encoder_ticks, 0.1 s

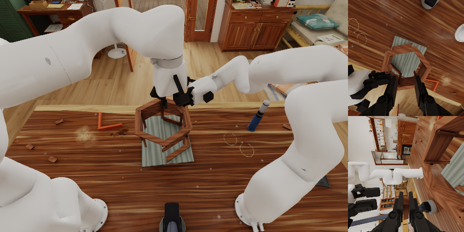R joints 26 7 -20 121 68 101 -45, 404 -55 302, -46 86 -22, 14 -17 -97, 10. L joints 64 -7 -13 98 -1 89 -104, 339 -5 386, -1 0 -100, -41 91 0, 36. Camera -83 -3 804, 64 -2 -77, -4 -100 0
2341,2130,1817,3419,2818,3195,1533,10,2779,1967,1901,3168,2033,3057,863,36

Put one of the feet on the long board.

2356,2120,1844,3478,2926,3199,1539,0,2779,1968,1901,3168,2033,3057,863,36
